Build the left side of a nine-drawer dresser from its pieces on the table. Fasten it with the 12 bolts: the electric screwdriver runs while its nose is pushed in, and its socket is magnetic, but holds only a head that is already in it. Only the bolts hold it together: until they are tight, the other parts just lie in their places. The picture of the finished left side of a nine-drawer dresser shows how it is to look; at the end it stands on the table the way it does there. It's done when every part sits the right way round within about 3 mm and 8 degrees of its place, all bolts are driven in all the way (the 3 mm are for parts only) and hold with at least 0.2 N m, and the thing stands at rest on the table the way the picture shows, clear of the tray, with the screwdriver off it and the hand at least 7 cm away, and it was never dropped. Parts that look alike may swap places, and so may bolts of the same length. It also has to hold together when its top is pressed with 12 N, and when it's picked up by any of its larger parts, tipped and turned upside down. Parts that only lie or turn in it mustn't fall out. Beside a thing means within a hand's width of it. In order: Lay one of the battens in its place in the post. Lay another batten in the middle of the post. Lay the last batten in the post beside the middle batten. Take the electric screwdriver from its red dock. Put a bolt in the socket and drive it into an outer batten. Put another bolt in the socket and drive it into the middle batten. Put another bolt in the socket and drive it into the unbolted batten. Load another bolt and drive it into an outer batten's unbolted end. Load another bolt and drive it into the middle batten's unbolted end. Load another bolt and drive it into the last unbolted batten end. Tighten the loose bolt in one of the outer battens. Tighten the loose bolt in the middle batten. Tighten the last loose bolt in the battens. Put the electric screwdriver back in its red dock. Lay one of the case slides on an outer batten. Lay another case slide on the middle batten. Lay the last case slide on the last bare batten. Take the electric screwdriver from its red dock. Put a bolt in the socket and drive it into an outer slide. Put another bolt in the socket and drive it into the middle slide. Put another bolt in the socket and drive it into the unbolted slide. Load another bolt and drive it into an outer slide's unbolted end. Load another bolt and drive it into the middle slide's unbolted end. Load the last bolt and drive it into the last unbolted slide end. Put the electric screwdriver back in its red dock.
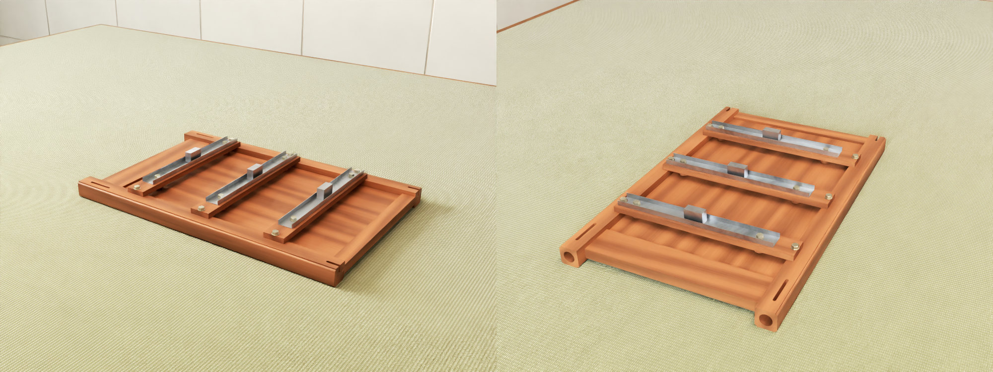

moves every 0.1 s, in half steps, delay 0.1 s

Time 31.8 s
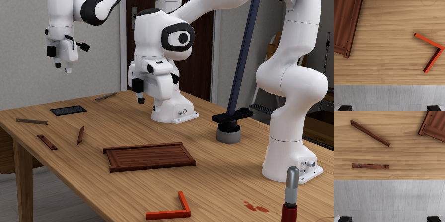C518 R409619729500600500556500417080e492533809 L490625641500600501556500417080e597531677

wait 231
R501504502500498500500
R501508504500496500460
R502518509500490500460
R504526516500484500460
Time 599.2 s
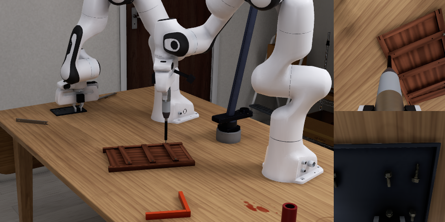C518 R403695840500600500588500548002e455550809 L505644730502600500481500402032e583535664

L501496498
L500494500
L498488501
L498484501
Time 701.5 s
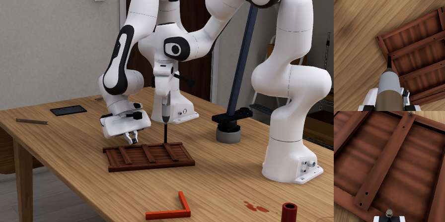C518 R475688722540578451422500437002e494545778 L504648729501600500481500402032e583534668

R500504500 L501502498
R500504500 L500502500
L500502500
L500500500
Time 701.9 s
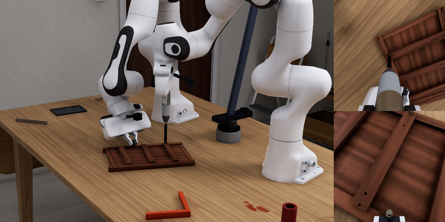C518 R475689722540578451422500437002e494546777 L504647729502600500481500402032e583534667

R500502500 L500500500
L500500500
R501504498
L499500502
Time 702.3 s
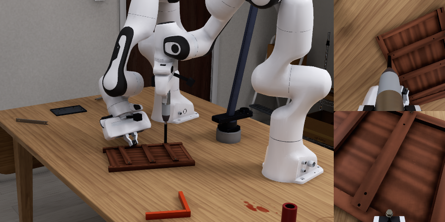C518 R475689722540577451422500437002e494546777 L504647729502600500481500402032e583534667

R502504501 L499498502
R501506502 L499496502
L498492501
R501508502 L498488501
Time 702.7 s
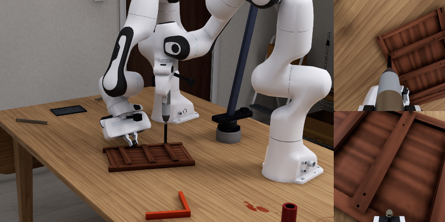C518 R475689722540577451422500437002e494546777 L504647730501600500481500402032e583534667

L498486499
L501484498
L502476501
R501506502 L500474500
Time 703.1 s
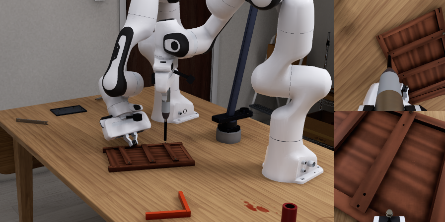C518 R475689722540577451422500437002e494546777 L504643730501600500481500402032e584535663

R501504502 L500478500
R500496500500500500500 L497484497500498500500
R497484497499500498500 L490486493500496500500
R487470488493500494500 L481482486500494500500
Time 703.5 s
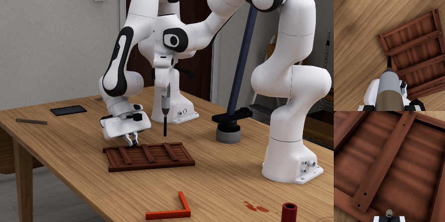C518 R474688722540577450422500437002e494545778 L503639729501600500483500402032e584535660

R475460478488502492500 L473474479500490500500
R462458466483502489500 L459468471500484500500
R452460457478504483500 L446464463500480500500
R446470450475504480500 L436466456500478500500e499496523
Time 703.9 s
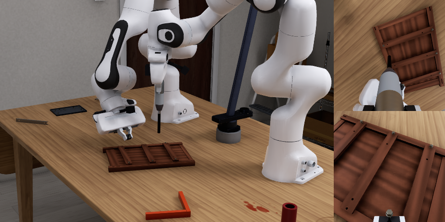C518 R467680715545567441421500439002e490544781 L495633723501600500493500400032e584535659

R441476447471504479500 L429470452500476500500
R437480444469504478500e460536465 L426478447500474500500
R436482443469506478500 L423480444500474500500e477504529
R436482441471506479500 L422478445499474502500
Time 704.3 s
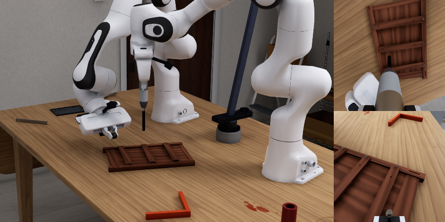C518 R454675703552546428419499441002e482551775 L479628712502600501512501401032e581535666

R438480442471506479500 L422478445499472502500
R450480443472504481500 L424478446499472502500
R463482449476504482500 L423474444500472500500
R478486454483504487500 L424470446500474500500
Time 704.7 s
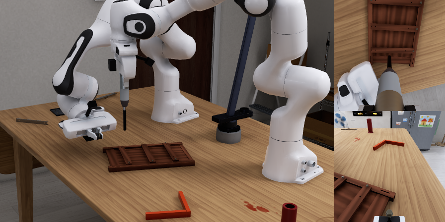C518 R443671691555524420418500443002e473560770 L463623700502600501533501405032e571540659

R489490461488502492500 L426468447500474500500
R498494472493502496500 L431472450499474502500e455532476
R503496482 L437478454499478502500
L448484464500482500500
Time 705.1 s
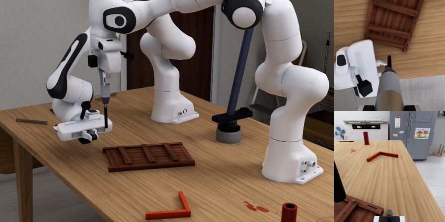C518 R442669685555517418417500444002e471563768 L448618689502600501550500413032e561547654

R503500497 L462490474500486500500
L475496484499492502500
R500500500498500499500 L488502492499496502500
R500500500
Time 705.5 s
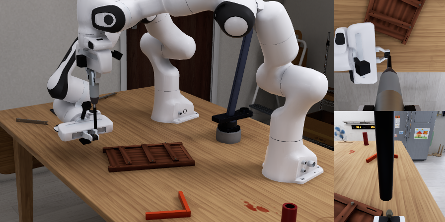C518 R443669685555517418417500444002e471563768 L442617685502600501556500417032e557550654

L498500499
hold
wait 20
L500500500
L500504500
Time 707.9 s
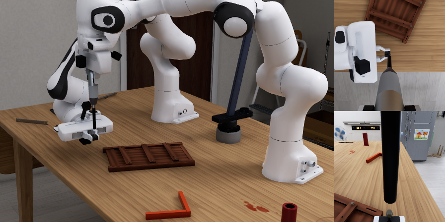C518 R443669685555516418417500444002e471563768 L442618685501600501556500417032e557550654

L502510501
L502514501
L500514500
L500512500
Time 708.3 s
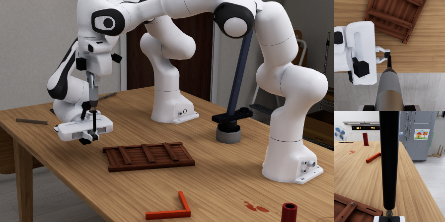C518 R443669685555516418417500444002e471563768 L442620685501600501556500417032e557551653

L500508500
L500506500
L500504500
L502502501
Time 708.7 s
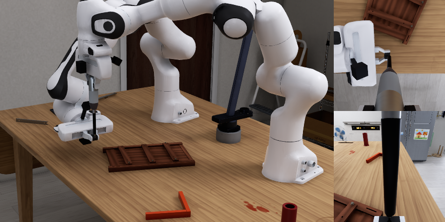C518 R443669685555516418417500444002e471563768 L442622685501600501556500417032e556551653

L502500501500512500500
L500500500500530500500
L500500500500556500500
L500498500500578500500e494514479
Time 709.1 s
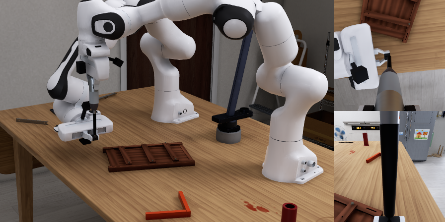C518 R443669685555516418417500444002e471563768 L442623685501600501535500406032e556552652

L500498500500594500500
L498498499500604500500
L500498500500606500500
L500498500500606500500e495518474
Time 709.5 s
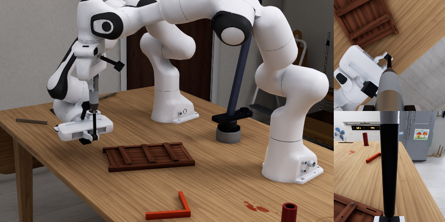C518 R443669685555516418417500444002e471563768 L442623685501600500461500408032e555555647

L500498500500592500500
L500498500502572501500
L500498500502544501500
L500498500502518501500
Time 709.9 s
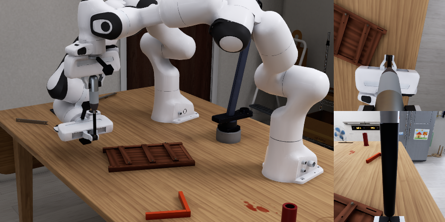C518 R443669685555516418417500444001e471563768 L443622685501600499418500442032e554557643

hold
L499498502
L499500502500500500500
hold
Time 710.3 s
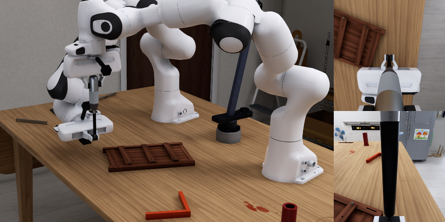C518 R443669685555516418417500444002e471563768 L442622685501600499417500444032e554557643

hold
L500498500
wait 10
L500500500
L500502500500492500500
L500502500500474500500
L499498502500450500500
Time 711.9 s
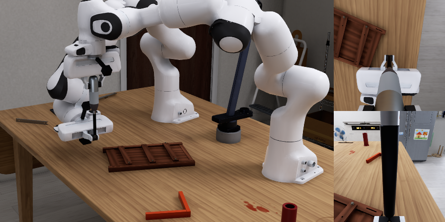C518 R443669685555516418417500444002e471563768 L442623685501600499423500437032e554557644

L499496502500426500500
L500496500500408500500e504488516
L500498500500398500500
R500500500 L500498500500394500500
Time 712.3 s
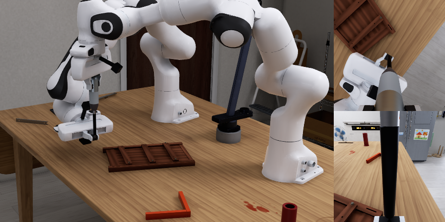C518 R443669685555516418417500444002e471563768 L442623685501600500478500402032e555554648

L500498500500394500500
L500498500500404500500e506490516
L500498500500422500500
L500498500500450500500
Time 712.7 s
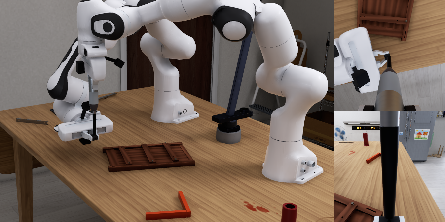C518 R443669685555516418417500444001e471563768 L442623685501600501547500412032e556552652

L500498500500480500500
L500498500500496500500
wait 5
L500498500500498500500
hold
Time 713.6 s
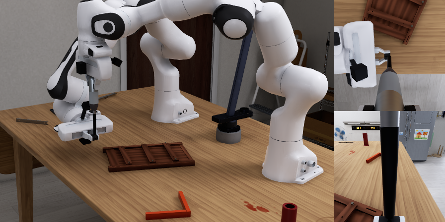C518 R443669685555516418417500444002e471563768 L442623685501600501556500417032e556551653

hold
hold
hold
hold
hold
hold
hold
hold
hold
hold
hold
hold
hold
hold
L500496500
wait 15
R500502500500500500514
R500502500500500500513
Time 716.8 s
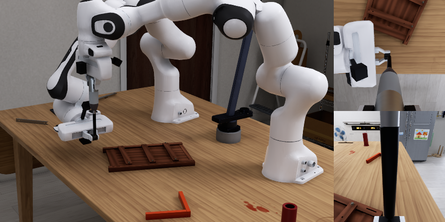C518 R443669685555516418417500444002e471563768 L442623685501600501556500417032e556551653

hold
hold
L500496500
L500492500
L500486500
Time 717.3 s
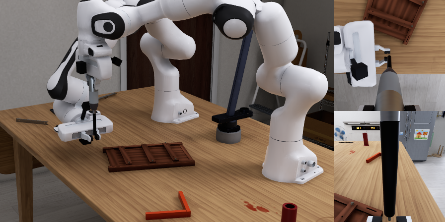C518 R443669685555516418417500444015e471563768 L442622685501600501556500417032e556551653

L500478500
L498476499
L498480499
L500490500
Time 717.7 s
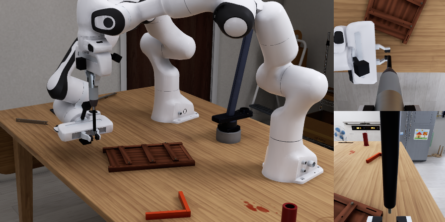C518 R443669685555516418417500444015e471563768 L442618685501600501556500417032e557551654

L500494500
hold
hold
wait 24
R499500502 L505500504500502500500
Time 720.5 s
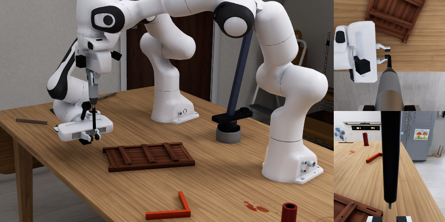C518 R443669685555516418417500444015e471563768 L442617685501600501556500417032e557550654

R497498503 L510504509500506500500
R492496512501500502500 L519506520500510500500
R487496523501498504500 L529510529500514500500
R480498538499496510500 L540514541500522500500
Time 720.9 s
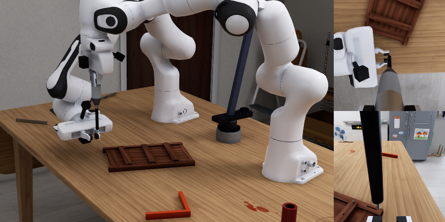C518 R441669687555518418417499444015e470562769 L446619689501600501550500414032e559548654

R476500551496496520500 L550520548500528500500e525480506
R474502567495492530500e504482516 L557520553500530500500
R471506577495490538496 L561520556501530498500
R468506585493486546500 L560516558501532498500
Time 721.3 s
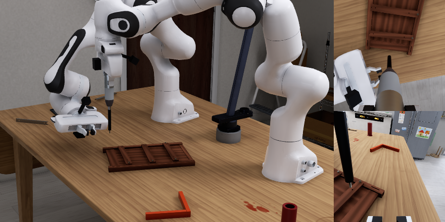C518 R435669701554526420422480440015e470558773 L458624700501600501530500405032e566543657

R470504587491484552500 L560514558498532499500
R471504589493480552500 L560512558500532500500e528482517
R471506591495478553500 L560512558500532500500
R469504591495476553500 L559518555501530498500
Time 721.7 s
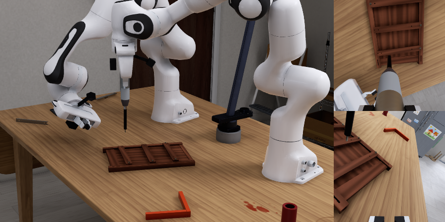C518 R429670720552542425445449434011e471553779 L470627712501600500506500400032e572539660

R469500589495476551500 L556524556501530498500
R471500589496474549500e511478526 L548532548500526500500
R471502591498470549500 L540536539500522500500
R469504591498468548500 L529534529500516500500
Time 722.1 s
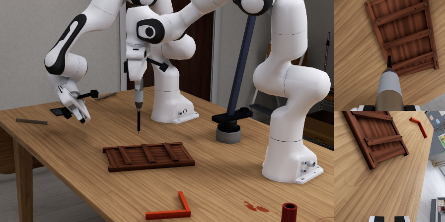C518 R423671739546558433481432429011e473547786 L481634723501600500486500401032e574538663

R467502590499468546500 L518530518500510500500
R467502590499466546500 L510524509
R469502589499464544500 L505514504
R469504589500462542500 L502506501
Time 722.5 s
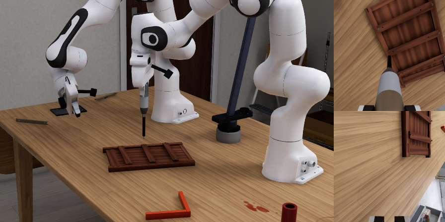C518 R416671759540571442523431431011e474544792 L484639725501600500482500402032e573539663

R469502589502460542500
R471502589503460540500e506488521
R471500591503458539500
R471502591506456537500
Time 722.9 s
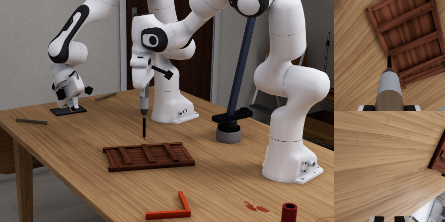C518 R410672778533582454561444444011e474541797 L484639725501600500482500402032e572539663

R469502591506456535500 L500498500500502500500
R469504591507456533500
R470508593509454532500
R470510593510454530500e489504501
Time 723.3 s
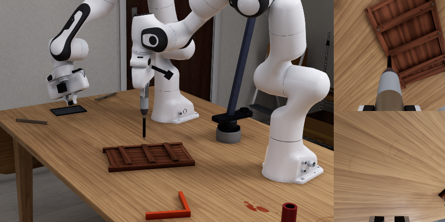C518 R403672798524591467588465468011e473540802 L484639725501600500481500402032e572539663

R468514593510452528500
R466520594513452527500
R466524594513450525500
R466528592514450523500
